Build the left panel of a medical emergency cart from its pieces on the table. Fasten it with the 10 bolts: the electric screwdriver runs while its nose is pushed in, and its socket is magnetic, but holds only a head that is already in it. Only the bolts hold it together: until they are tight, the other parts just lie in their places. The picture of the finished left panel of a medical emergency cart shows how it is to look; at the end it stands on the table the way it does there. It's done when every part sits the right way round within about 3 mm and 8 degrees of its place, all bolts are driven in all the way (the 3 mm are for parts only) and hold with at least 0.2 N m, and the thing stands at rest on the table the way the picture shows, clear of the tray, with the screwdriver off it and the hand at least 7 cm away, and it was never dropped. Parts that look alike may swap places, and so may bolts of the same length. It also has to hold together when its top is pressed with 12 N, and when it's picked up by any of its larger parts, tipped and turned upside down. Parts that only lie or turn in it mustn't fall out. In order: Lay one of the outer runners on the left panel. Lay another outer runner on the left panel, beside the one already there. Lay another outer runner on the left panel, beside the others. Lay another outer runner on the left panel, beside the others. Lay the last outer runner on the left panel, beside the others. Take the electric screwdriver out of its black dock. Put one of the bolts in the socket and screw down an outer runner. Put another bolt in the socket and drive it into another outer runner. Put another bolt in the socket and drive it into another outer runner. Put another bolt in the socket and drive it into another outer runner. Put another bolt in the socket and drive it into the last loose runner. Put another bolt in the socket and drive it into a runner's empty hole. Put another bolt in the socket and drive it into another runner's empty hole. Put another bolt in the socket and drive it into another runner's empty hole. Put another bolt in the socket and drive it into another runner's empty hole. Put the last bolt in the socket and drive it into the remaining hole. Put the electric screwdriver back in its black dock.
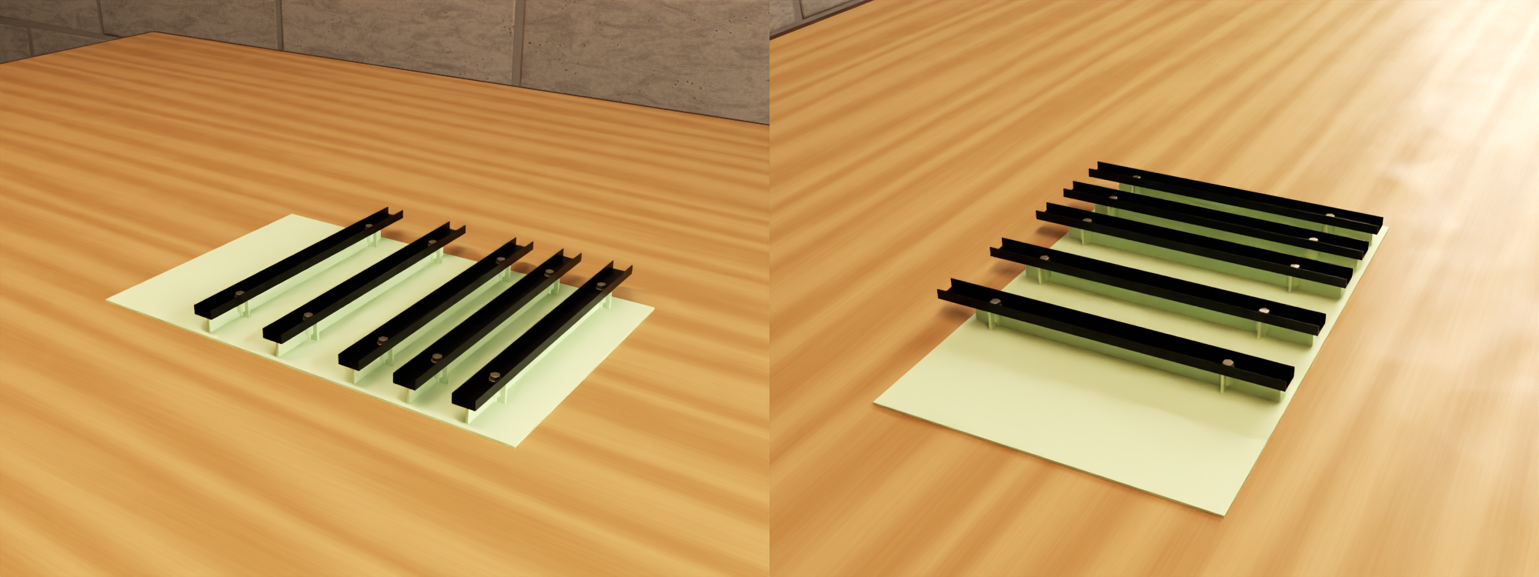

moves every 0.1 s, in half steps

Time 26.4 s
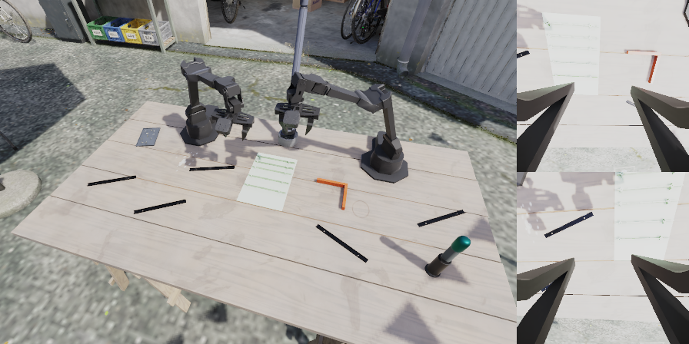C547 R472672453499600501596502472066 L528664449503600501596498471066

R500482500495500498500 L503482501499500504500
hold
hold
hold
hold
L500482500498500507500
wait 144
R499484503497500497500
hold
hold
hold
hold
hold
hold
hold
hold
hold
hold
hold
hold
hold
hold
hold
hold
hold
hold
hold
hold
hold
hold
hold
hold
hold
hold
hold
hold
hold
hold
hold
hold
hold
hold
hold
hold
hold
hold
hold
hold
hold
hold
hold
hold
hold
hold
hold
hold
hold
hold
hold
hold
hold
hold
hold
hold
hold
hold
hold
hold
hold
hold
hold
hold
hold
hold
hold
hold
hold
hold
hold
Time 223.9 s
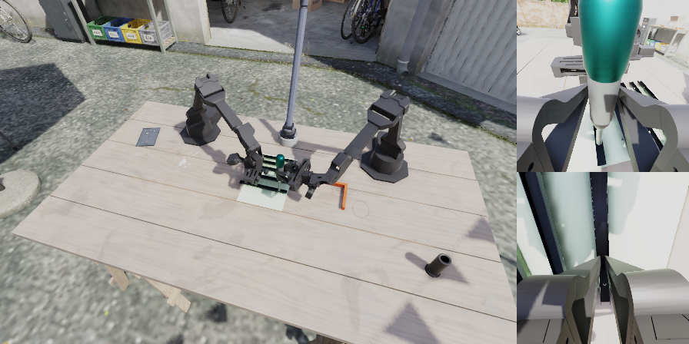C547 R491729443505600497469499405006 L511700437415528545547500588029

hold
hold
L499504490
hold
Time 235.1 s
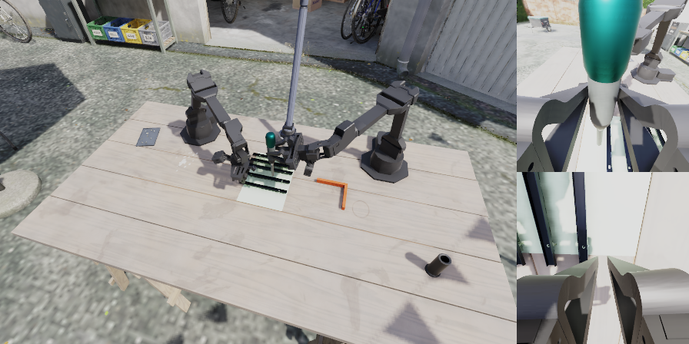C547 R475719437504600498479498402011 L501664427408530524525498597029

R361456459491484499500 L484340474493478522500
R357458467491482499500 L490362484492482520500
R356460476489482500500 L496382495492488520500
R357462484489482500500 L501402504
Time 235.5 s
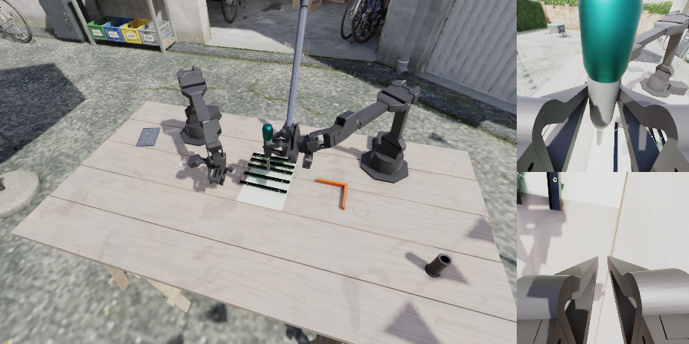C547 R453717433504600497490497401011 L498654422405526515515499599029

R358464492490482501500
R359466502492480501500
R360470511492480501500
R360472519492480503500
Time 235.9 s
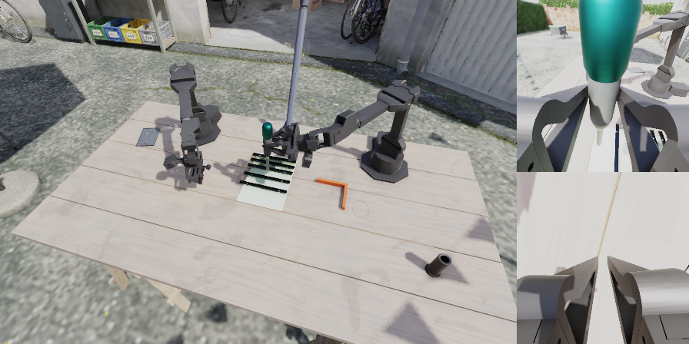C547 R430715434503600496502496400011 L498653422404526514514500599029

R362474529492480503500
R363476539492480503500
R362476548492480503500
R363478556493480505500
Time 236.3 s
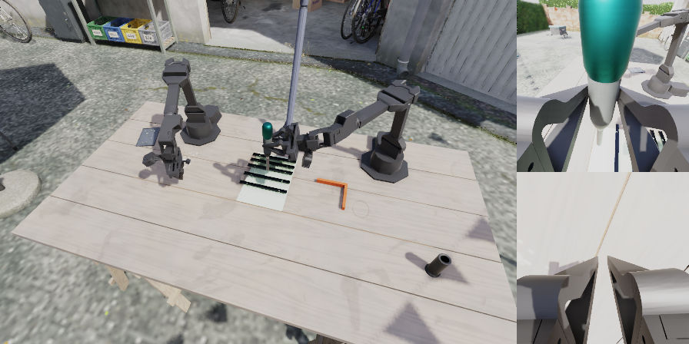C547 R408715441502600496515495401011 L498653422404526514514500599029

R368478565493480505500
R375480573493478505500
R382482581493478505500
R387484588494476506500
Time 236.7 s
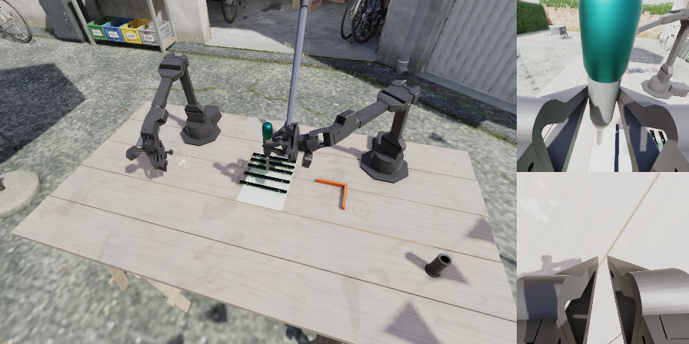C547 R388714453501600495529495404011 L498653422404526514514500599029

R392486591494476506500
R393490594496476506500
R394496596496476506500
R394498598496474508500
